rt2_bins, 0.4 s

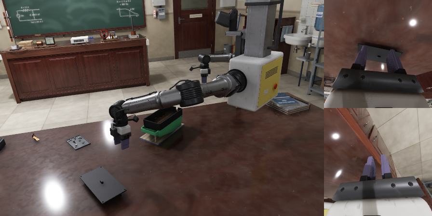R 492 -187 169, -2 1 -100, 62 -79 -2, 17. L 263 783 162, 1 8 -100, -100 7 -1, 50. Base. Camera -600 1326 779, 66 -63 -41, -71 -70 -6

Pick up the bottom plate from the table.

0 128 128 128 128 128 128 209 118 201 114 171 132 123 110 128 128 128
